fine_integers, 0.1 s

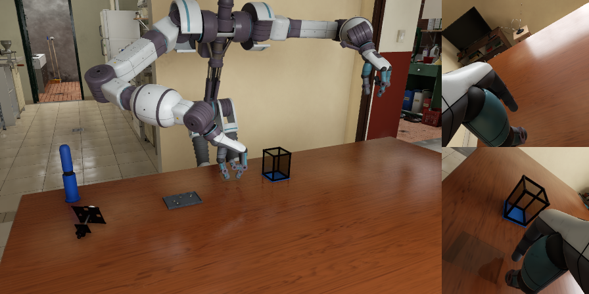R 627 -199 35, 5 0 -100, 27 96 1, 8, tips 21 38 153, 23 78 155, 9 54 93. L 618 439 294, 0 0 -100, -98 -18 0, 19, tips 21 -31 153, 23 -85 155, 8 -54 93. Base. Camera 1623 -660 522, -87 36 -33, 38 92 0
62715,-19855,3517,4186,30631,89,808,2136,3787,15344,2342,7836,15514,877,5436,9275,61778,43898,29385,-24157,20061,68,1862,2143,-3072,15312,2281,-8507,15506,831,-5441,9278,0,0,0

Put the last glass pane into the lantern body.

62581,-19800,2955,4181,30628,80,847,2081,3737,15375,2314,7865,15535,884,5481,9255,61774,43901,29400,-24157,20060,64,1819,2155,-3045,15315,2272,-8481,15501,800,-5453,9216,1,0,1
